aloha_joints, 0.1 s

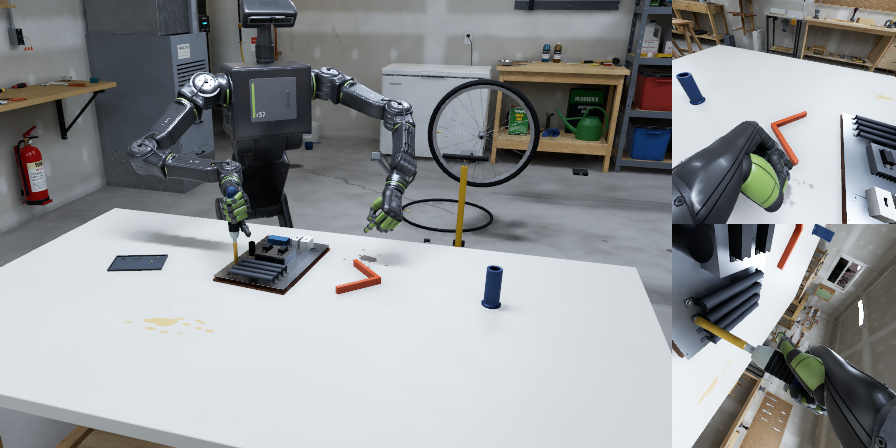R joints 43 48 -63 104 -18 -62 3, 603 -314 925, 60 -76 -26, 77 63 -5, 0, tips 65 96 78, 21 30 71, 5 29 61, -11 28 56, -27 37 70. L joints 75 30 -95 58 119 -31 13, 638 95 857, -17 -61 -77, -98 15 10, 0, tips 21 -44 80, 17 -47 124, 6 -44 74, -10 -40 66, -22 -38 60. Torso joints 423. Base. Camera 2032 -613 1476, -85 37 -36, 40 92 0
[1.301, 0.523, -1.665, 1.009, 2.072, -0.539, 0.231, 0.00, 0.021, -0.044, 0.080, 0.017, -0.047, 0.124, 0.006, -0.044, 0.074, -0.010, -0.040, 0.066, -0.022, -0.038, 0.060, 0.747, 0.837, -1.094, 1.809, -0.312, -1.089, 0.058, 0.00, 0.065, 0.096, 0.078, 0.021, 0.030, 0.071, 0.005, 0.029, 0.061, -0.011, 0.028, 0.056, -0.027, 0.037, 0.070, 0.423, 0.000, 0.000, 0.000]

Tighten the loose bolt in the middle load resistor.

[1.301, 0.522, -1.665, 1.007, 2.072, -0.540, 0.230, 0.00, 0.022, -0.044, 0.080, 0.017, -0.047, 0.124, 0.006, -0.043, 0.075, -0.010, -0.040, 0.065, -0.022, -0.038, 0.060, 0.748, 0.839, -1.092, 1.804, -0.305, -1.083, 0.058, 0.01, 0.064, 0.096, 0.080, 0.021, 0.030, 0.069, 0.005, 0.031, 0.059, -0.011, 0.029, 0.053, -0.027, 0.038, 0.067, 0.423, 0.000, 0.000, 0.000]
